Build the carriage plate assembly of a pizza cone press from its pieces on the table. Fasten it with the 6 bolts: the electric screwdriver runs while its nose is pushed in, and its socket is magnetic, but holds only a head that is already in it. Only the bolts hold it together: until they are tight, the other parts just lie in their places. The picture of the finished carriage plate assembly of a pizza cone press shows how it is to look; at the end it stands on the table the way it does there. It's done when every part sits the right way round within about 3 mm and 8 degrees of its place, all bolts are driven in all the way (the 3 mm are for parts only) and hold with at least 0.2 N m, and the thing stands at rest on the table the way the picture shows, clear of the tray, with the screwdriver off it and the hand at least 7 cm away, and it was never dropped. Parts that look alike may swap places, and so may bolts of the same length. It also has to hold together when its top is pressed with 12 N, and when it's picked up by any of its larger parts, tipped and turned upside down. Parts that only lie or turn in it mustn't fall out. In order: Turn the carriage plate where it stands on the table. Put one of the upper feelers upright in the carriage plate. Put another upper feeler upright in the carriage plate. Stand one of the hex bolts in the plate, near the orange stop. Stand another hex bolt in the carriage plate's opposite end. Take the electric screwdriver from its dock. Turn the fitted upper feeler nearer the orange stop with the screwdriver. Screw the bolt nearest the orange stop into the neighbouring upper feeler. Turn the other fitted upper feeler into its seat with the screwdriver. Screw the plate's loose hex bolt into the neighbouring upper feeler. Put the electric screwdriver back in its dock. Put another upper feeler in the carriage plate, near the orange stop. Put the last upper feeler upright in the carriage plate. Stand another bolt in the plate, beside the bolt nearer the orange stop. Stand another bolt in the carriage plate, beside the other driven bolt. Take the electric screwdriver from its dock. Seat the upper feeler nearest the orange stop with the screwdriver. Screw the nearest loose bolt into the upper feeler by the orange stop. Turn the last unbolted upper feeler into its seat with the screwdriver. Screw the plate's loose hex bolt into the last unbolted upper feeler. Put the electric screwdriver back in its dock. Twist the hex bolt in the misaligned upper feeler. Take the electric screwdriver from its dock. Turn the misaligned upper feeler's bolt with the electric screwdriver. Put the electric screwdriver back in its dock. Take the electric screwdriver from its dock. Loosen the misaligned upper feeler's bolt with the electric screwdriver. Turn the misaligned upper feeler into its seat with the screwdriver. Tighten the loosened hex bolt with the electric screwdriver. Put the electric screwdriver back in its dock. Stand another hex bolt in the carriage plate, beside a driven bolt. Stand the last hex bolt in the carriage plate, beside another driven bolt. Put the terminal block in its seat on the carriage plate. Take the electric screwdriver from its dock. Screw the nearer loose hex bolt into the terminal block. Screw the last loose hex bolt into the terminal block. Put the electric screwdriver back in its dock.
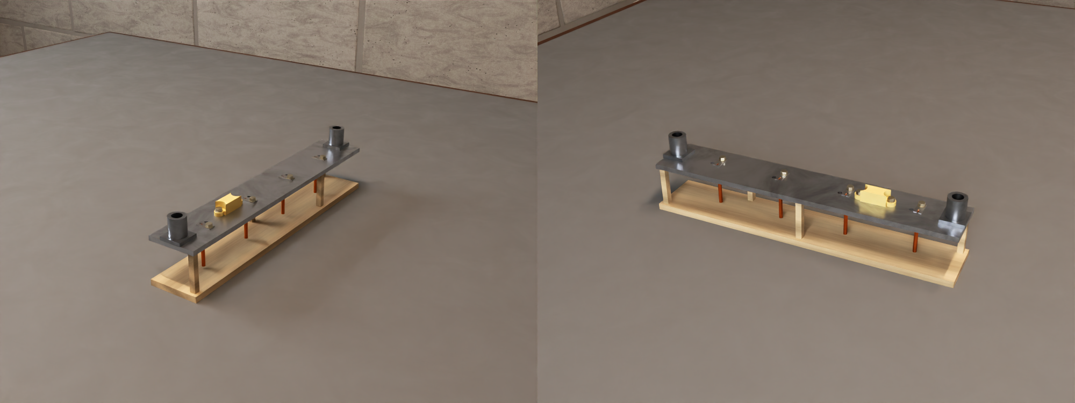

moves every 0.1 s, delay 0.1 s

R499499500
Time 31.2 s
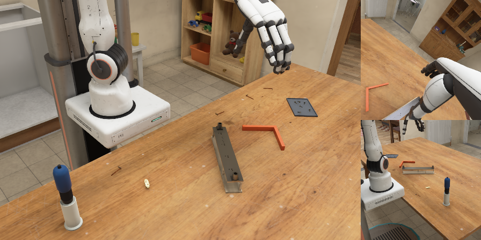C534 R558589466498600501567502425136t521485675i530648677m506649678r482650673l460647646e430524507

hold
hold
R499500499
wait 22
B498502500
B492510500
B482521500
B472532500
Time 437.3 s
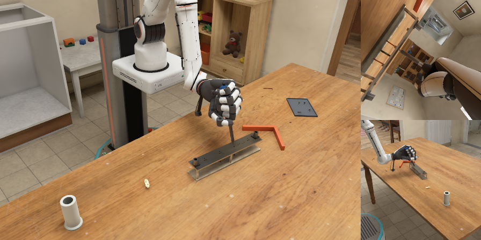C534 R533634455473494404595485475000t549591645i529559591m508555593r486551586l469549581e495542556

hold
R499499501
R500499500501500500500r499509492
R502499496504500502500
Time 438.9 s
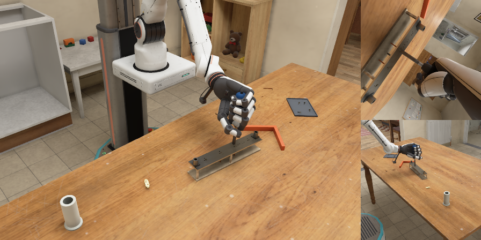C534 R540638444471517406595514474000t549591645i529559591m507555593r486551586l469549581e490535565

Rr498509493
Rm500509493
R500499501
hold
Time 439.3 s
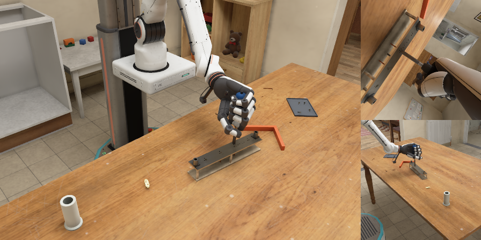C534 R540639444471518406595514474000t549591645i529559591m507555593r486551586l468549581e490535565

hold
R499499501r499509493l500509490
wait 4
Rr500509493
hold
hold
Rm500509493
hold
hold
Ri500508493
hold
hold
hold
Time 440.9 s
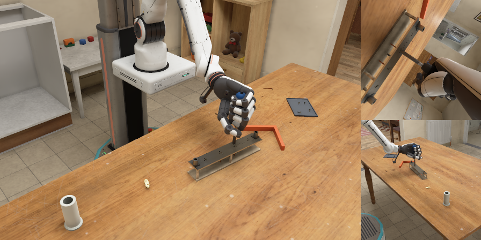C534 R540639444472518406596514474000t549591645i529559591m508555592r486551586l468549581e490535565

hold
Rr499509492
Rl500509490
hold
hold
hold
Rr499509493
hold
Ri501507492
hold
hold
hold
hold
hold
hold
hold
hold
hold
Ri501508493
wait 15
R500500500500499500500
R501502499501498500500
R500502499501498500500
R499502500
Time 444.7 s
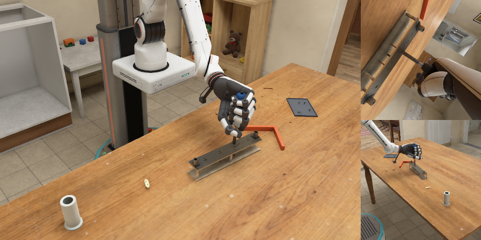C534 R541639444473519406596514476000t549591645i529559591m508555592r486551586l468549581e490535565

hold
R499502500i500507492
R499502500
R498502500
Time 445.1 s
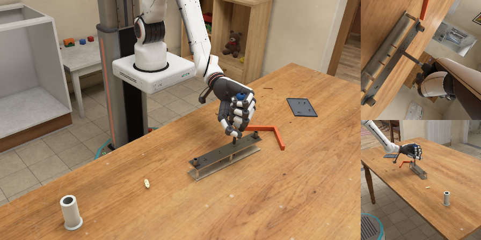C534 R541640443474520406596514477000t549591645i529559591m508555592r486551585l468549581e490535564

R498502500
hold
R499503501
hold
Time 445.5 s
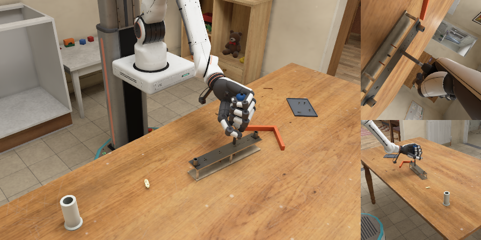C534 R541640443474520406596514476000t549591645i529559591m508555592r486551585l468549581e490536564

hold
R498502501
hold
R498503501
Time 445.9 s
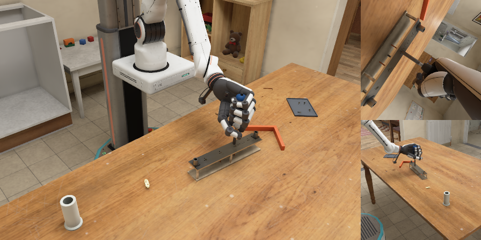C534 R541640443474521406596514477000t549591645i529559591m508555592r486551585l468549581e490536564

Ri501508493
hold
hold
R499503501
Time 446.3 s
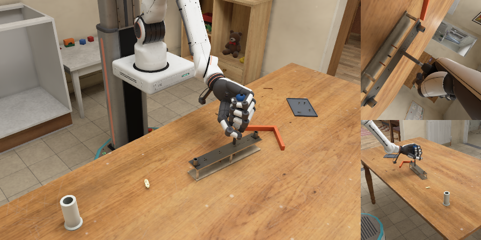C534 R541640443474521406596514477000t549591645i529559591m508555592r486551586l468549581e490536564

hold
hold
hold
hold
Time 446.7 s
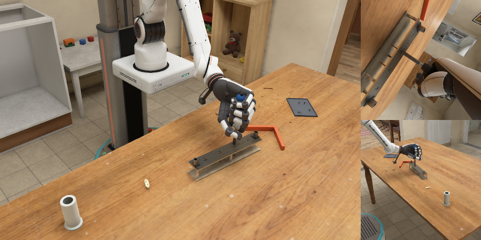C534 R541640443474521406596514477000t549591645i529559591m508555592r486551586l468549581e490536564

R498503501
hold
hold
hold
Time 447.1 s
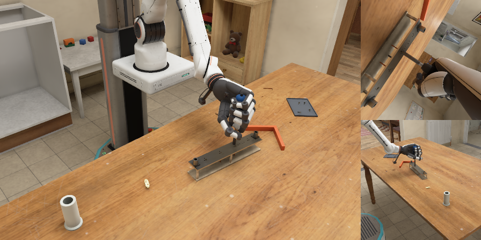C534 R541641443474521406596514477000t549591645i529559591m508555592r486551586l468549581e490536564

R499503501
hold
Rr498509493
Rm500510493
